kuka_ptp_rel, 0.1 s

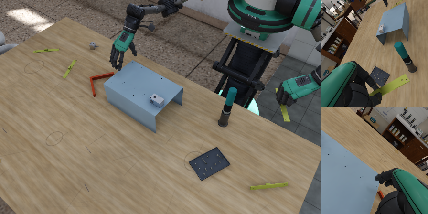R joints 33 48 -7 99 46 -81 11, 557 -380 200, 0 0 -100, 100 0 0, 96, tips 15 -12 123, 21 106 124, 4 106 125, -13 107 122, -28 104 102. L joints 39 53 -3 108 83 -97 -23, 464 293 301, -1 0 -100, -61 79 0, 0, tips 15 -37 123, 16 -57 125, 7 -44 67, -10 -41 60, -21 -41 55. Torso joints 265. Base. Camera 1194 304 1013, -49 -38 -78, -60 80 -1

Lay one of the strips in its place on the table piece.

R: PTP_REL {A1 -0.08, A2 0.03, A3 0.13, A4 -0.30, A5 0.17, A6 0.20, A7 -0.25}
L: PTP_REL {A1 0.34, A2 -0.13, A3 -0.37, A4 0.10, A5 -0.18, A6 -0.05, A7 0.28}
SET_base({forward 0.5, left -3.0, turn_left 0.00})
